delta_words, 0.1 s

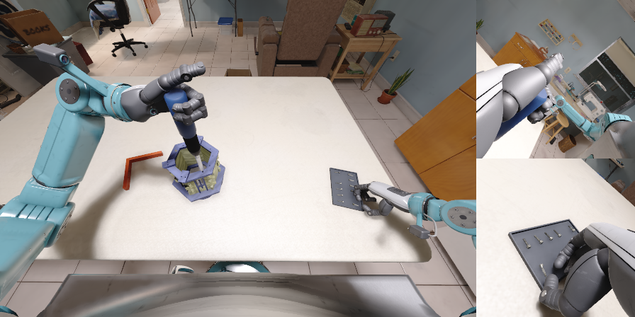R 403 517 177, -15 99 -4, -23 0 97, 4, tips 18 33 107, 18 61 108, 7 44 74. L -68 163 176, 63 -1 -78, -78 -4 -62, 0, tips 66 -94 79, 21 -45 80, 5 -42 78. Base. Head 0 55. Camera 526, 0 82 57, 100 0 0

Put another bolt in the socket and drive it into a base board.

R right 0i500500500m500500500 L down 1 away 1 tipaway 0t499499500i500500496m500499495
